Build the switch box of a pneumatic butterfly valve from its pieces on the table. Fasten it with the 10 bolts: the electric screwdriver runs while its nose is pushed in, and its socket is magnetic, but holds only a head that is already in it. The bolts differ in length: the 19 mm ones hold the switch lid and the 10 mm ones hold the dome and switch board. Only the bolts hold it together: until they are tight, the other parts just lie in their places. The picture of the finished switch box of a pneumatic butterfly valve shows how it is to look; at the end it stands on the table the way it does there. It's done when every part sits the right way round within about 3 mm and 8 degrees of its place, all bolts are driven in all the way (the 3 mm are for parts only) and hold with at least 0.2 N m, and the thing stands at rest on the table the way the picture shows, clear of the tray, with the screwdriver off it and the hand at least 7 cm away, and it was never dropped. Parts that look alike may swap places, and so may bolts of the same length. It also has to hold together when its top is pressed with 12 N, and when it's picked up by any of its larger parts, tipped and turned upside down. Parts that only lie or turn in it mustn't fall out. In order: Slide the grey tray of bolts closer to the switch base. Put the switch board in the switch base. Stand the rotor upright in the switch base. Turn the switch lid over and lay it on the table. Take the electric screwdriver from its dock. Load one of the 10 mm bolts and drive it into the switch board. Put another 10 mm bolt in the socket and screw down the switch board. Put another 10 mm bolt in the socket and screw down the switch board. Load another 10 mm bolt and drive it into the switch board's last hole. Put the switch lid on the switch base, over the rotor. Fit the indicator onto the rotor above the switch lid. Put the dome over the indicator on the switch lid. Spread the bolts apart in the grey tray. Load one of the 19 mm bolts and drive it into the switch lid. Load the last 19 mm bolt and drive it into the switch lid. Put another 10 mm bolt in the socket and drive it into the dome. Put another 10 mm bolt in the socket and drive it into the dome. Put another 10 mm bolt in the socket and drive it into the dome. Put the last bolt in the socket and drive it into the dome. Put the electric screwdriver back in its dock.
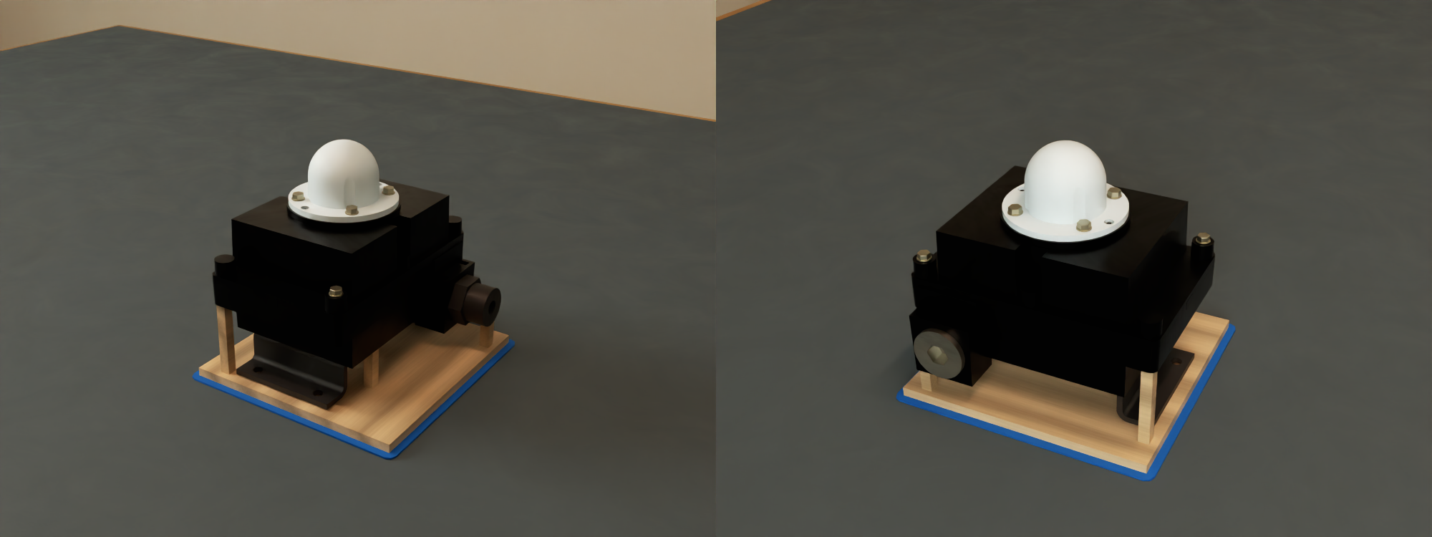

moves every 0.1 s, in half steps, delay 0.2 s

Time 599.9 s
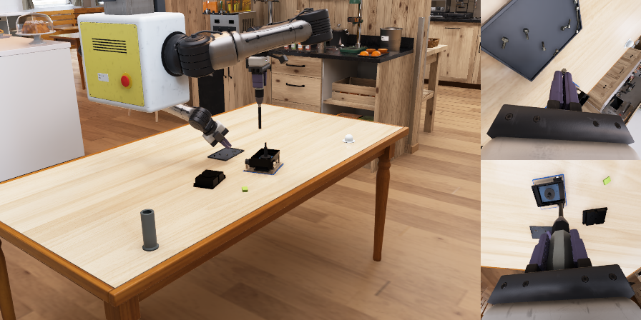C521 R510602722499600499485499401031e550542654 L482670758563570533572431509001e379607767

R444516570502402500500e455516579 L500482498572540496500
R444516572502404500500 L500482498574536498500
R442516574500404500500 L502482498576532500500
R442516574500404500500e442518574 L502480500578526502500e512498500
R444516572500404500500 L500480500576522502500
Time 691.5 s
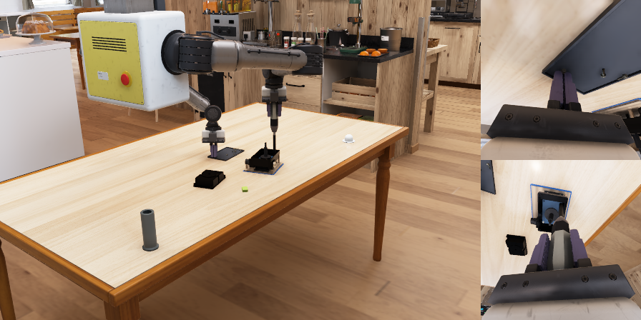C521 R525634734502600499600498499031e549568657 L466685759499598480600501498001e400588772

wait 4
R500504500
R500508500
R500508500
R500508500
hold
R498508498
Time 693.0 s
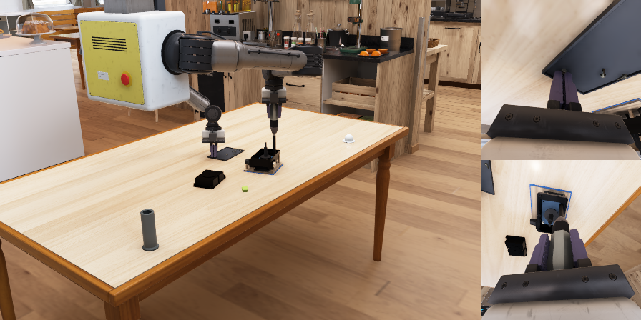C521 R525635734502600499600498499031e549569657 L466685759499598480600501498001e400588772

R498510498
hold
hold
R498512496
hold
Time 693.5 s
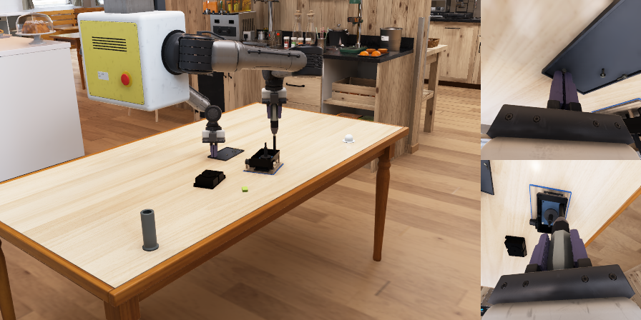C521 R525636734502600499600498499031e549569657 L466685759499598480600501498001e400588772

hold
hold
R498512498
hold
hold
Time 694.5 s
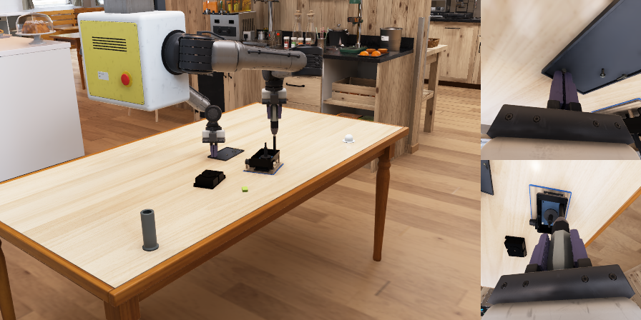C521 R525636734502600499600498499031e549570657 L466685759499598480600501498001e400588772

hold
hold
R498512498
hold
hold
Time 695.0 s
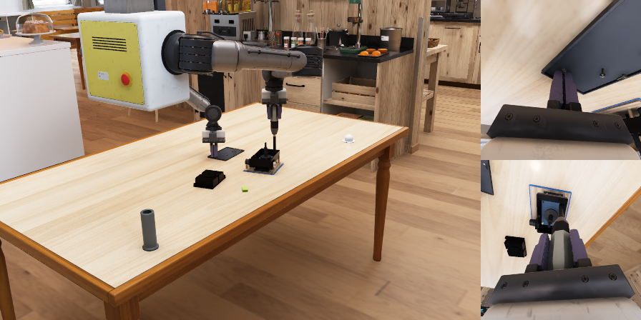C521 R525636734502600499600498499031e549570657 L466685759499598480600501498001e400588772

hold
R498510496
hold
hold
R498512498
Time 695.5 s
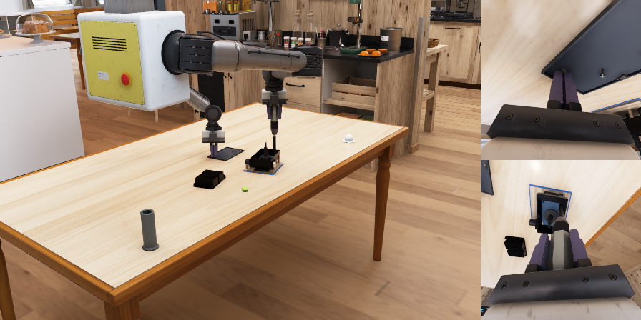C521 R525637734502600499600498499031e549570657 L466685759499598480600501498001e400588772

hold
hold
hold
hold
hold
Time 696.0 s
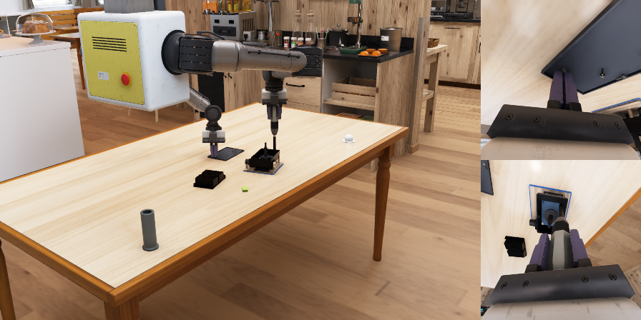C521 R525637734502600499600498499031e549570657 L466685759499598480600501498001e400588772

hold
hold
hold
R498512498
hold
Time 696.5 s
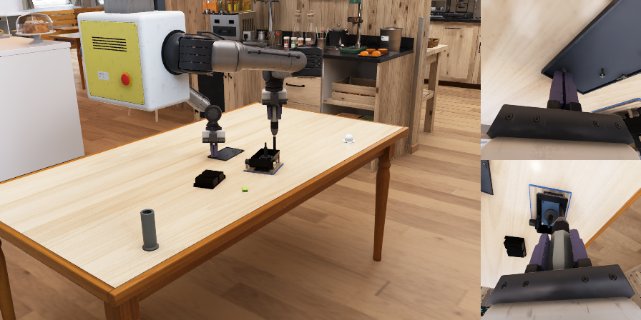C521 R525637734502600499600498500031e549570657 L466685759499598480600501498001e400588772

hold
hold
hold
hold
Re475638469
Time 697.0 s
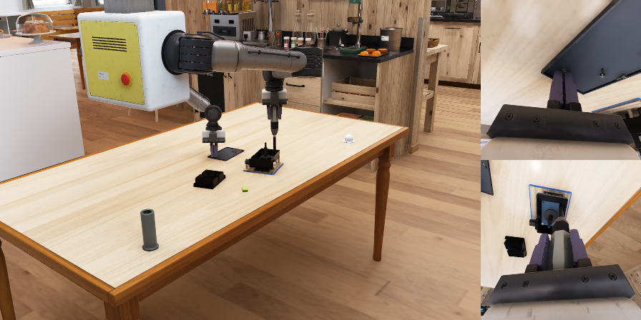C521 R525637734501600499600499499031e549570657 L466685759499598480600501498001e401588772

hold
R500514494
hold
hold
hold
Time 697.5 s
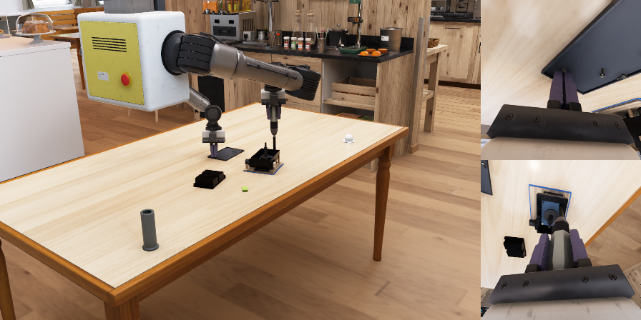C521 R525637734502600499600498499031e546587654 L466685759499598480600500498001e400588772

hold
hold
hold
hold
hold
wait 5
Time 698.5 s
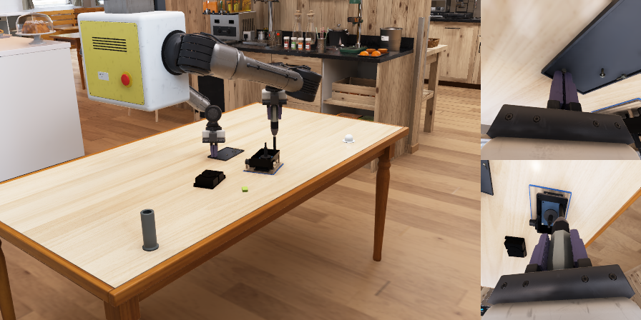C521 R525637734501600499600499499031e546587654 L466685759499598480600501498001e400588772

hold
hold
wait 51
R496508496 L498498498e502492502
R496504496 L498486496502502498500
R498494496 L502472496506508488500
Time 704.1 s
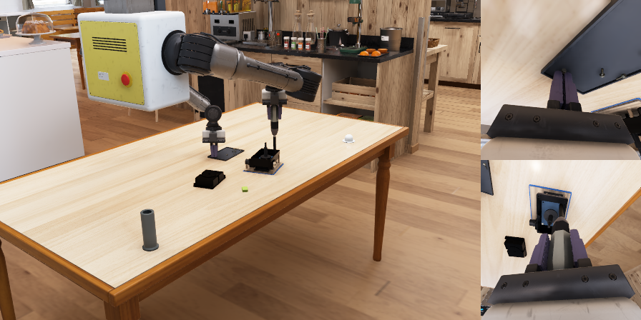C521 R525637734501600499600499499031e546587653 L466685759499598480600500498001e401588772

R500480498 L508462498515514476500
R498462500 L514464502525524465500
R498440500 L524472501533530453500
R492432508 L526480499538534449500
R478438513 L526482495540534451500e452522502
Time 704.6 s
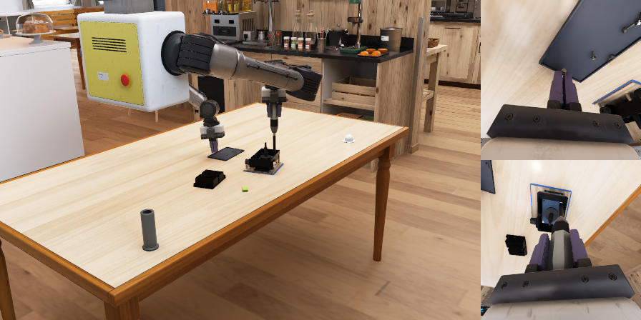C521 R525633733501600499600499499031e546585653 L468678758512599490598487488001e397582776

R455450523 L524484495545534453500e430562492
R433462534 L524482499551530454500e421586479
R415472545 L522480501557528456500
R404474551 L524476503561526458500
R402478553 L524476503565524460500
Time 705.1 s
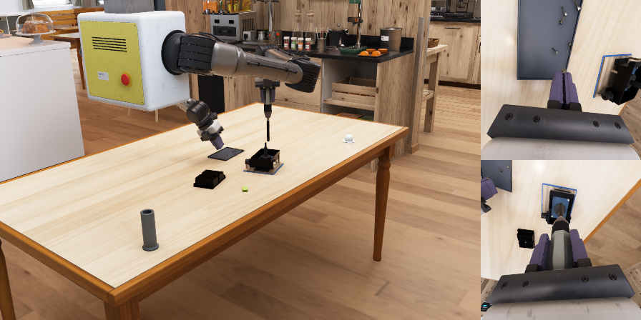C521 R517619737502600499600498499031e545580660 L474673756552584514577460450001e383590775

R402478553 L524476499567518462500
R404480551 L520476497569514464500
R406480547 L518478497567510468500
R421482542 L514480498559506474500
R441486530 L510486498543504481500
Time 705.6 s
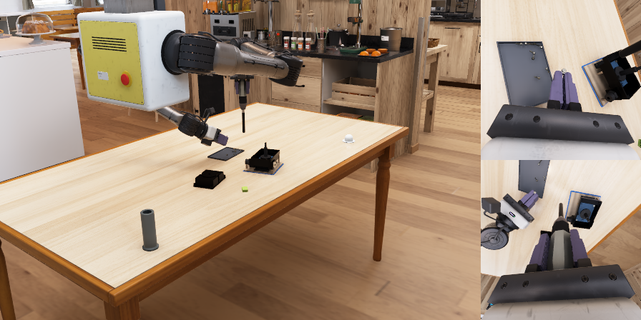C521 R492614751502600499600498499031e532578679 L479667756580545538552476418001e374606767

R465492517 L506492500526502489500
R486498508
L502498500504500498500
R500502500
R500502500
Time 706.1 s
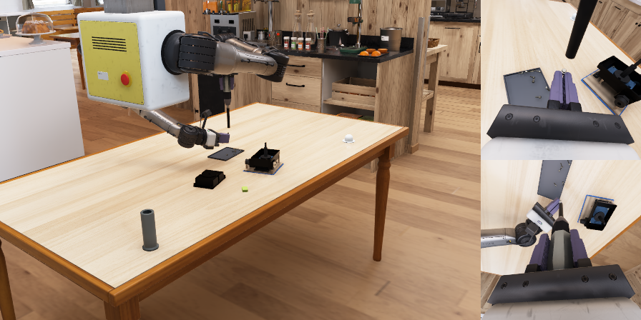C521 R479611757502600499600498499031e522577688 L481664755587519546547497412001e374613762

hold
R500500500
hold
R500500500
hold
hold
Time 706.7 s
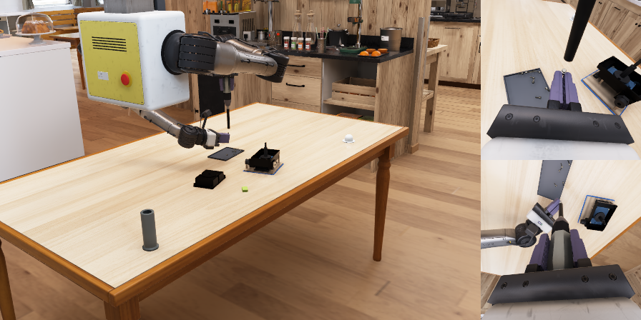C521 R479612757501600499600499499031e522577688 L481664755587518546547497412001e374613762

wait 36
L500496500
L502490500
L502484500
L502482500
L500484500
L500488502
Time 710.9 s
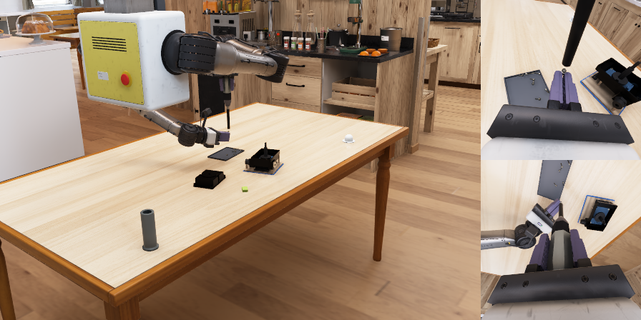C521 R479612757501600499600499499031e522577688 L482661755587518546547497412001e374612763

L502492502
L504496502
L504498502
L504500502
L504498502498500506500
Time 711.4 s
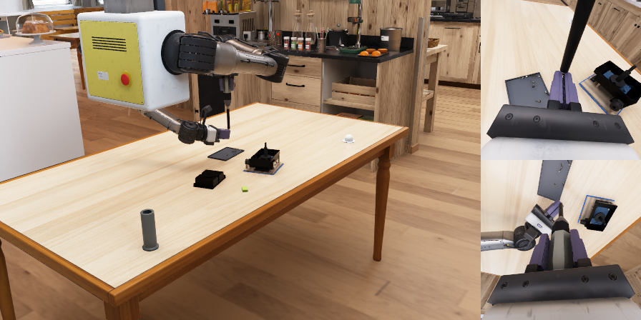C521 R479612757502600499600498499031e522577688 L482659755587518546547497412001e374612764

R500498500 L500498500491500516500e509478518
L496498498487500524500
L494498498487500524500
L494500498491500518500
hold
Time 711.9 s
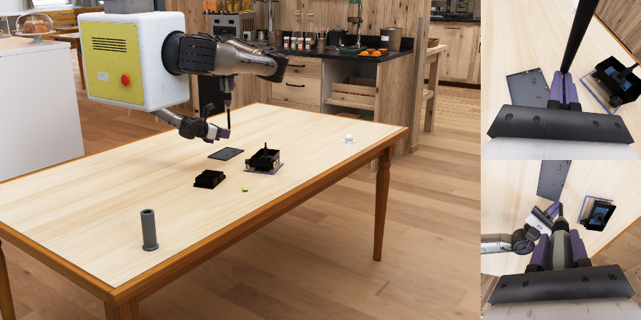C521 R479612758502600499600498499031e523577688 L482659755584531545548497412001e375608766

hold
L500498500
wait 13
R500498500500498500500
R500498500500472500500
R500498500500440500500
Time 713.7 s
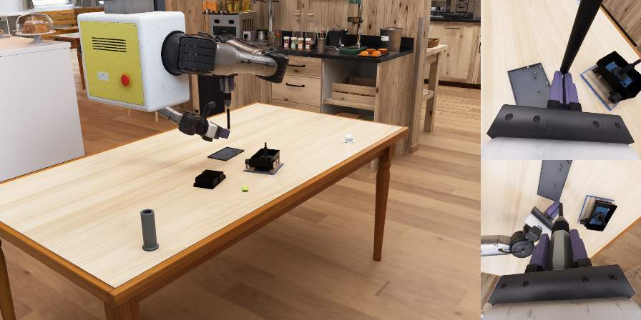C521 R479612757502600499600498500031e523577688 L481659755582537544548498412001e376605768

R500498500500436500500
R500498500500456500500
R500498500500470500500
R500498500500474500500
R498498502500474502500e506470502 L500500500
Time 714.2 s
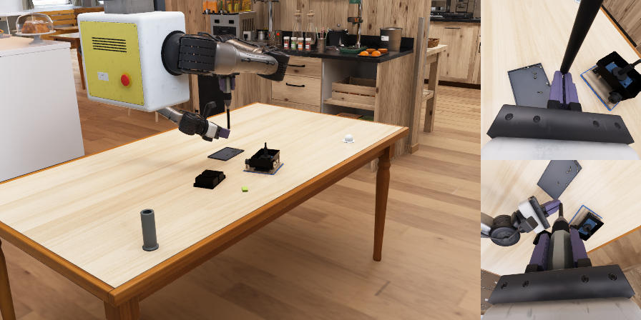C521 R479612757502600500593498538030e523576688 L481659755582537544548498412000e376605768

R496498502500476502500e514402506
R502498502500510502500e514386506
R506496500502562502500
R502498500502598500500e502484500
R498496500500610500500
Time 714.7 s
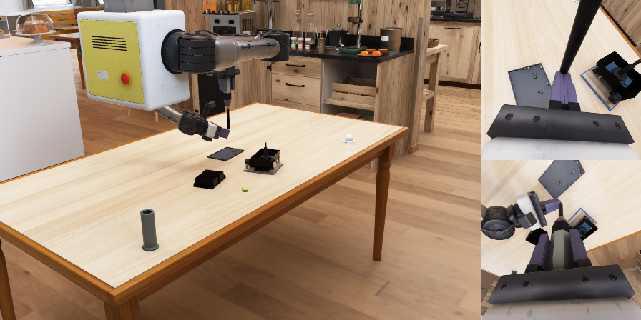C521 R479612757502600499593499536031e525559689 L481659755582537544548498412000e376606768

R500498502500612500500
R500498502502612502500e502502498
R502498500502584502500
R500498500500542500500 L502498500
hold
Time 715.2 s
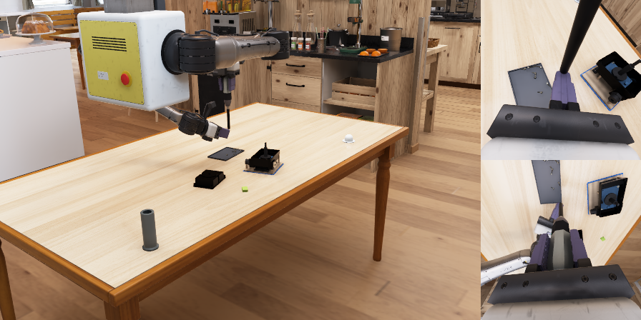C521 R479612758501600498585498448031e525559689 L481659755582537544548498412000e376605768

hold
hold
L500498500
hold
hold
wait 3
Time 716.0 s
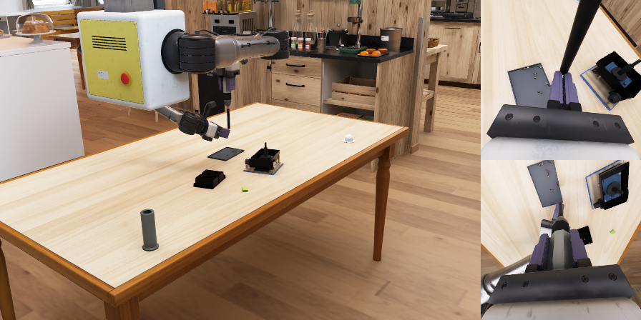C521 R479612758501600498583498444031e525559689 L481659755582537544548498412001e376605768

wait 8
R500500500502498502500 L502502500
R500500500502464502500
R500498500500420502500
R498498502500394502500
R498498502500388500500e500494502
R498498502500386500500
R500498500502394502500
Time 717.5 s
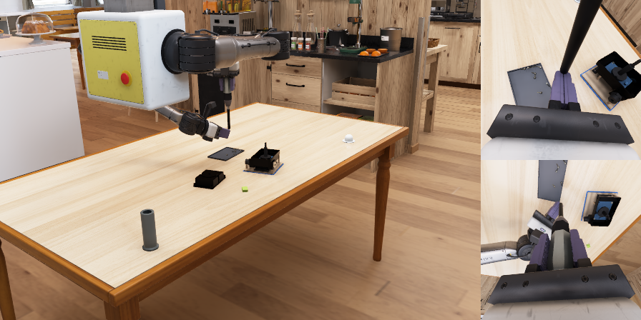C521 R479612757502600499600498496030e525560689 L481659755582537544548498412000e376605768

R504494500502430502500
L500498500
hold
hold
hold
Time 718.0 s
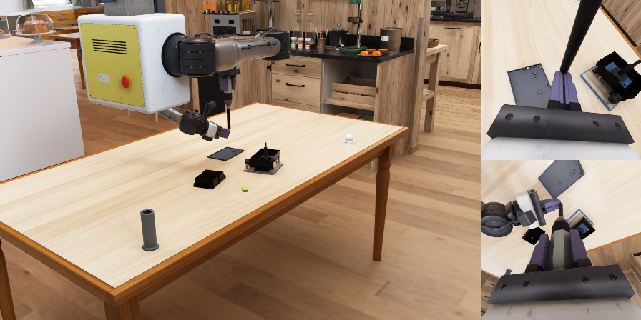C521 R480612756501600500584499554031e526559688 L481659755582537544548498412001e376606769

hold
hold
hold
R500500500502498500500
hold
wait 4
